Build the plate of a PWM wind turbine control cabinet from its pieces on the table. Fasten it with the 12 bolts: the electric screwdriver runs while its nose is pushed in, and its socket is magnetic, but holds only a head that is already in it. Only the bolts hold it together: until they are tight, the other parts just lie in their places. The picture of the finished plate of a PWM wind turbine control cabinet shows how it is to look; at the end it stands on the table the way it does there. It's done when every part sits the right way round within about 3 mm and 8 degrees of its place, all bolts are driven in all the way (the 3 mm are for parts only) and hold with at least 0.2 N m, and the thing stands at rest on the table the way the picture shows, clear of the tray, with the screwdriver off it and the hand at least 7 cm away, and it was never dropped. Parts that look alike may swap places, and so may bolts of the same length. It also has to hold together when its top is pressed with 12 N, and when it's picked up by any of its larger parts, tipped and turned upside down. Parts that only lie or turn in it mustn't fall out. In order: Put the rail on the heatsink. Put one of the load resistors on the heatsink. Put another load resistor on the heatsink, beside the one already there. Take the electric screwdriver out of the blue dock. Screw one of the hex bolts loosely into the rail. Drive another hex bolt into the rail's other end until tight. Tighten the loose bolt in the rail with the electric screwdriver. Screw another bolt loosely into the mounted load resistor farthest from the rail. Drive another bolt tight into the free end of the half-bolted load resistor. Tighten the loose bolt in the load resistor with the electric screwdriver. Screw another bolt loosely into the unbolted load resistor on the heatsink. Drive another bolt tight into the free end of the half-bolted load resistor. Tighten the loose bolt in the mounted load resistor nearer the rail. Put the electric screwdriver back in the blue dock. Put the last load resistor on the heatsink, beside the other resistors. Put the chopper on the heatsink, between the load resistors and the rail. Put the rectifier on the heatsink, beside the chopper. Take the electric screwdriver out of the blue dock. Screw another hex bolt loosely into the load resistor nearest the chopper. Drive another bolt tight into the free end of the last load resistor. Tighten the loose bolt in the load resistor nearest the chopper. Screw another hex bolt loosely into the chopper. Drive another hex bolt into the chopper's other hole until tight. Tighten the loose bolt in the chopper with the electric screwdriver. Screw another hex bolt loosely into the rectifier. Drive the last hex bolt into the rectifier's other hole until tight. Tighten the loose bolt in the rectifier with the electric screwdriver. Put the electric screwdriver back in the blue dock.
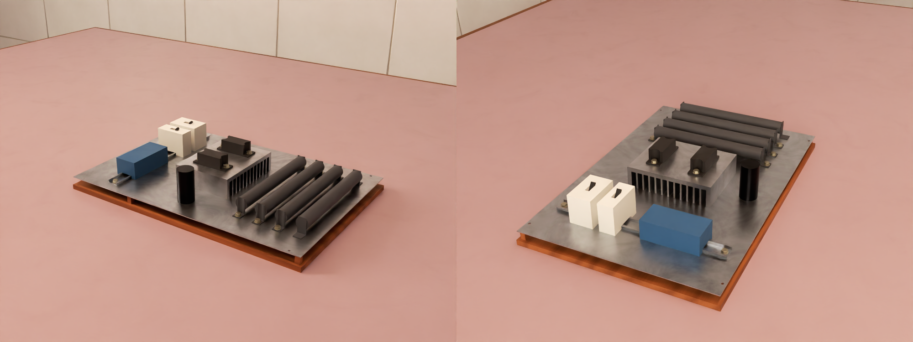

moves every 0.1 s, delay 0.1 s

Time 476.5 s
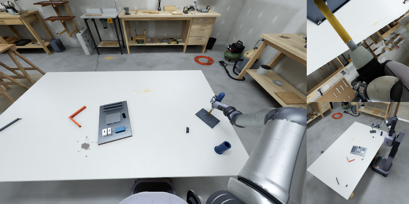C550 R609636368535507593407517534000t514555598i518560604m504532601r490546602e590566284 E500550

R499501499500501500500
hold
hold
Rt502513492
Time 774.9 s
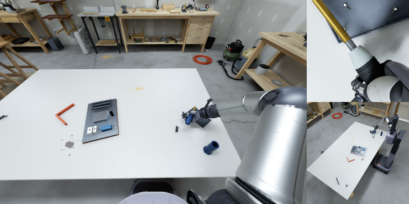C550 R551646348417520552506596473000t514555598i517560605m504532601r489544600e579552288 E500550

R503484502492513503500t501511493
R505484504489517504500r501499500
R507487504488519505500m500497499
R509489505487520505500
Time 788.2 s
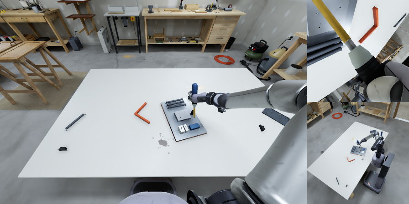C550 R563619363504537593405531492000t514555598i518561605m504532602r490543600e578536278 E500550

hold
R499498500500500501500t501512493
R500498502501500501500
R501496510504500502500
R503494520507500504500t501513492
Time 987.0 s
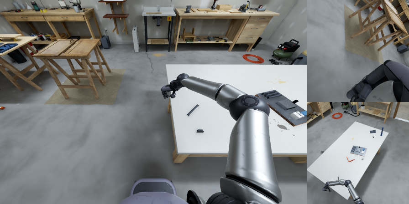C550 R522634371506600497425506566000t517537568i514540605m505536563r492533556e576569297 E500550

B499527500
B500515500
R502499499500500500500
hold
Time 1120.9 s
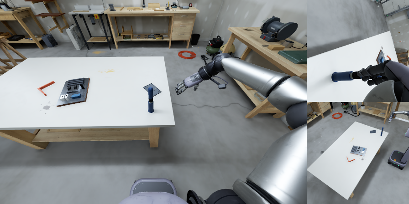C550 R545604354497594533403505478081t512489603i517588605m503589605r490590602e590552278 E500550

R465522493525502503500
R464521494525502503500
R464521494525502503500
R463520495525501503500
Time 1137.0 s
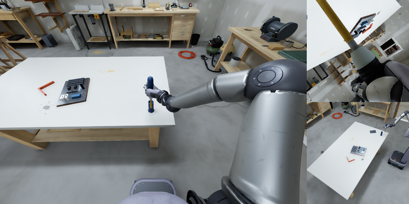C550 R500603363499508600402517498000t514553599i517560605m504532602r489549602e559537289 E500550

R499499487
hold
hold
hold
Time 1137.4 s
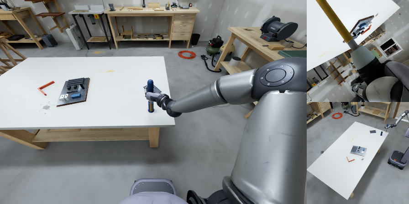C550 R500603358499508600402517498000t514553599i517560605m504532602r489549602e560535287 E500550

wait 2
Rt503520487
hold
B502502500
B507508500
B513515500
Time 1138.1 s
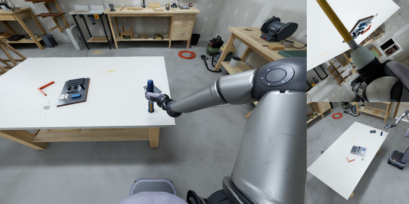C550 R500603358499508600402517498000t514553599i517560605m504532602r489549602e560535288 E500550

B520522500
B526528500
B531534500
B536539500
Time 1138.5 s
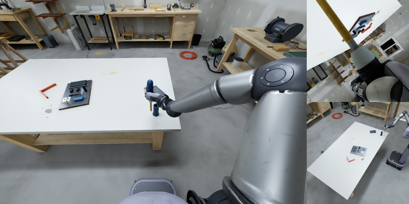C550 R500603358499508600402517498000t514553599i517560605m504532602r489549602e562535286 E500550

B540543500
B542547500
B544549500
B546551500
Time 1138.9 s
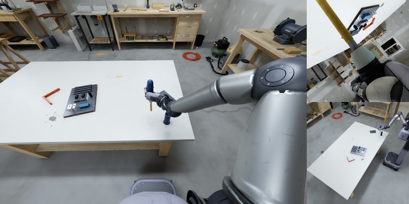C550 R500603358499508600402517498000t514553599i517560605m504532602r489549602e563535285 E500550

B547551500
B546550500
B544549500
B542547500
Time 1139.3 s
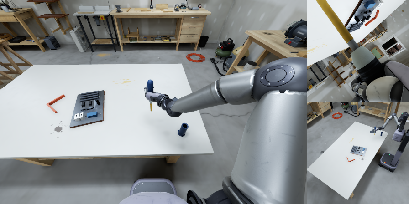C550 R500603358499508600402517498000t514553599i517560605m504532602r489549602e563535285 E500550

B539543500
B535538500
B530533500
B525527500
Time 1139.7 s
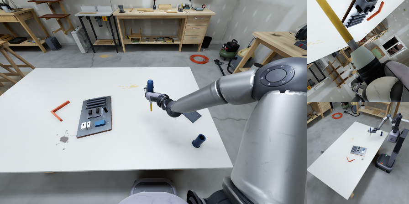C550 R500603358499508600402518498000t514553599i517560605m504532602r489549602e563535285 E500550

B519521500
B513514499
B507507499
hold
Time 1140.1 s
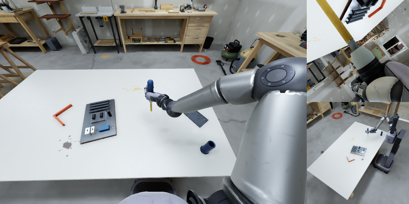C550 R500603358499508600402518498000t514553599i517560605m504532602r489549602e561535286 E500550

Rt502519487
hold
Rt502519488
Rt502517489
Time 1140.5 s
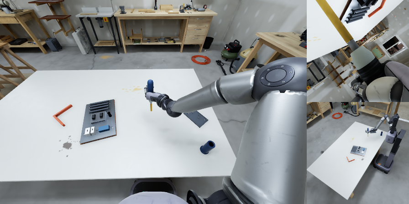C550 R500603358499508600402517498000t514555598i517560605m504533602r489549602e560535288 E500550

hold
Rt503519488
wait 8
R500499499
R504501499498502500500
R513505499496504499500
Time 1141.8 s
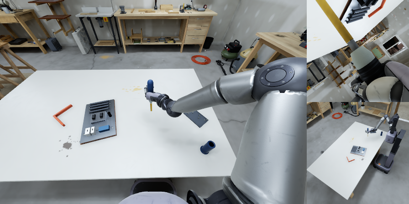C550 R500603358499508600402517498000t514553599i517560605m504533602r489549602e560535287 E500550

R524511500494508499500
R537517500491512498500
R547521501488515497500t503520487
R554523500486518497500e510496492
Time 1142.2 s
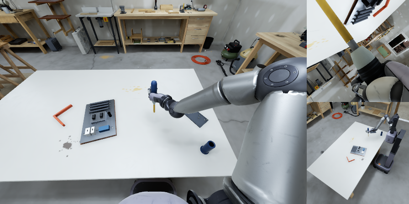C550 R507607358506513599402518504000t514553599i517560605m504533602r489549602e562535287 E500550

R557524500486519497500
R559525501485519497500
R559526502485519496500
R557527502485519496500e502500499
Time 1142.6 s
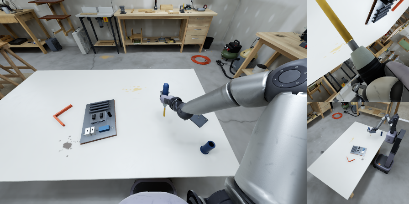C550 R525615359526527593405523520000t514553599i517560605m504533602r489549602e565534284 E500550

R556528501485520497500
R556527501486519497500
R554524500487518497500
R546519500489515497500
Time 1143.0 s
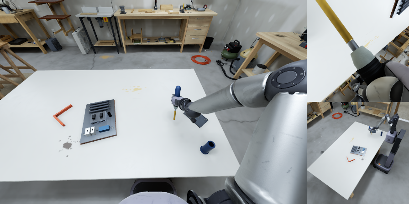C550 R544625359545540580412531535000t514553599i517560605m504533602r489549602e565534285 E500550

R534514500491512498500
R520508499
R510503499497504500500
R503501498498502500500
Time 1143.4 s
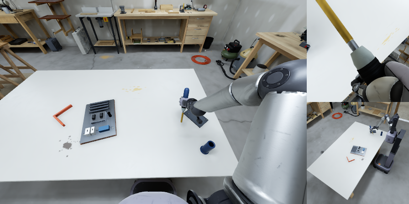C550 R557631359557546568418537543000t514553599i517560605m504533602r489549602e564535286 E500550

hold
hold
R499498499
hold
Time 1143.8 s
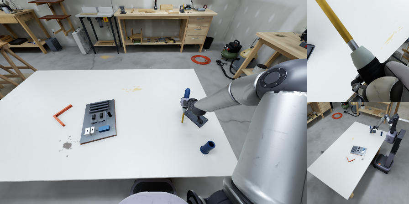C550 R558631359558547567419538544000t514553599i517560605m504533602r489549602e563535286 E500550

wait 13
Rt503519488
hold
hold
R499498499501500500500
R502499500503500500500t503520487
R505499502506500499500
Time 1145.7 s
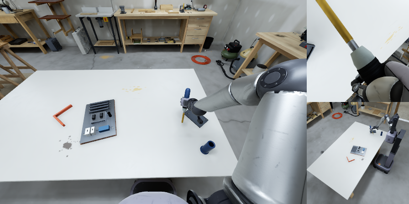C550 R559631359558546567419538544000t514553599i517560605m504533602r489549602e563535286 E500550

R511499505511500499500e519514501
R516498508516500498500
R520499510520500498500
R523499511523500497500
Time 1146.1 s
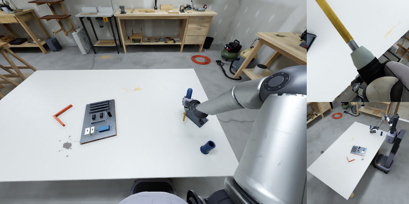C550 R562631361559537572419533549000t514553599i517560605m504533602r489549602e568538287 E500550

R522499511524499497500
R521499510523499497500
R518499509520500498500
R515499507516500498500e513525504
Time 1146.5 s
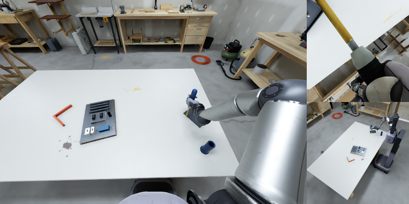C550 R570630365559516579420523555000t514553599i517560605m504533602r489549602e575547288 E500550

R510499505512500498500
hold
hold
hold
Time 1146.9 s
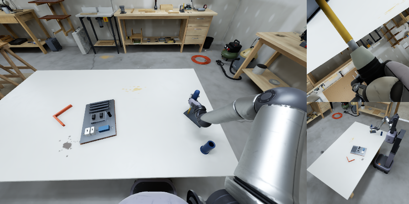C550 R573630367559504580420517558000t514553599i517560605m504533602r489549602e578554290 E500550

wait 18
Rt503519488
hold
hold
hold
Rt503520487
hold
hold
hold
Rm501495497
hold
R499499499
R499500499
R498501499
R498501499
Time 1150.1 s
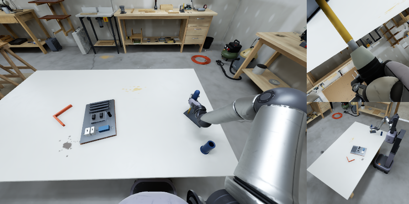C550 R573630367559504580420517558000t514553599i517560605m504532602r489549602e578554290 E500550

R498501499
hold
R499500499
R499500500500499501500
R498500500500497500500
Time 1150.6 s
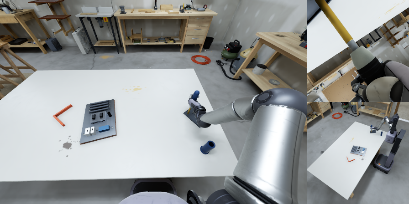C550 R573631367559504580420517558000t514553599i517560605m504532602r489549602e578555290 E500550

R497500501500491500500
R496500502500485500500
R495500504500479501500
R494500504500477500500
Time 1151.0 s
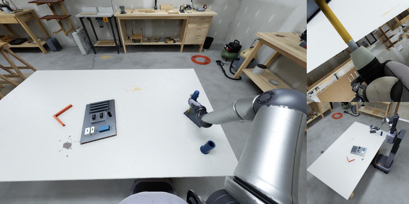C550 R572631368553504585416517552000t514553599i517560605m504533602r489549602e579555290 E500550

R493500503500475500500
R493500502500475500500
R493500502500475500500
R493500502500475500500
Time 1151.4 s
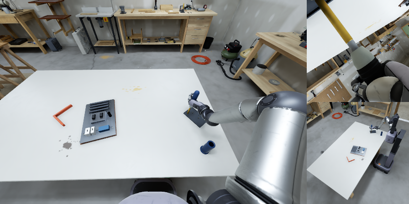C550 R569631369529504596405516528000t514553599i517560605m504533602r489549602e581556289 E500550

R492500502500475500500
R492500501500475500500
R493500500500478499500
R494500500500482500500
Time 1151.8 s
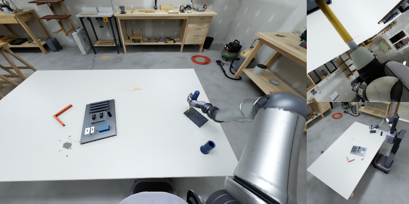C550 R567631370502504600401516502000t514553599i517560605m504533602r489549602e581559290 E500550

R495500499500488500500
R497499499
R499498499
R499496499
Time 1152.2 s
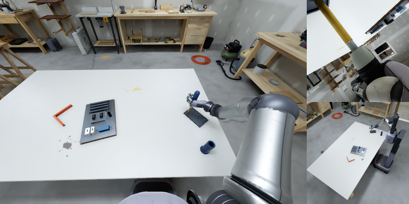C550 R565631370486505599402516486000t514553599i517560605m504533602r489549602e579561292 E500550

R499495500
R499494500
R500495500501502499500
R500496499501504499500
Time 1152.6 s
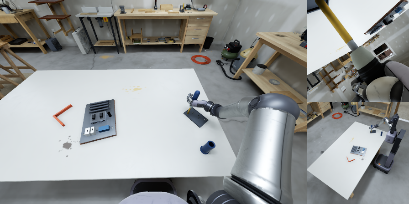C550 R565631370486505599402516485000t514553599i517560605m504533602r489549602e579561291 E500550

R502497499500510499500e507494494
R503498498500516500500
R505498498500521500500
R505499497500523500500t503519488
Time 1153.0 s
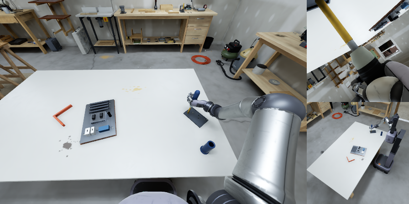C550 R566630370494504600402517494000t514553599i517560605m504533602r489549602e581559290 E500550

R505499496499524500500
R504499496499524500500
R504498495499524500500t503520487
R504499495499524500500
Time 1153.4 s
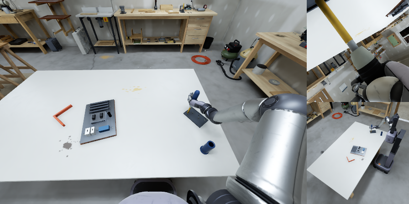C550 R569630370520503598403516520000t514553599i517560605m504533602r489549602e583557287 E500550

R505499494499525500500
R505499494499525500500
R505498494499522500500
R504498495499517499500t503519487
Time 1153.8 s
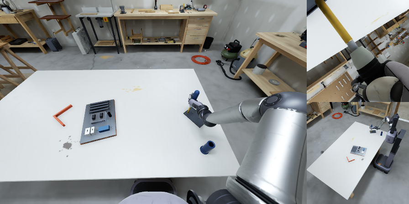C550 R571630368546503589412516545000t514553599i517560605m504533602r489549602e582555288 E500550

R502499496499511500500
hold
R499501498t502517489i499494499e502504500
R499502499500501500500t502516490
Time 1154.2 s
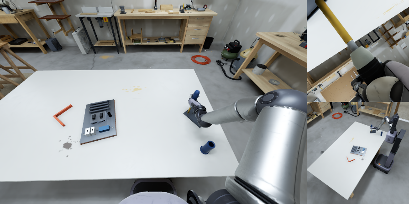C550 R573630367559504581420517557000t514555598i517561605m504533602r489549602e580555289 E500550

R499503499
Rt503518489i500494499
R499502501500498500500t503518488
R500502503500495500500i500495499
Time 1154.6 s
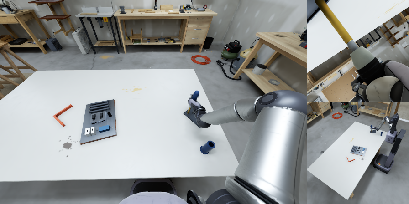C550 R573631367559504580420517558000t514553599i517560605m504533602r489549602e580556289 E500550

R501501507500489500500t503520487
R502501510500483500500t502518489
R503501513500478500500t502517489
R503500515501476500500
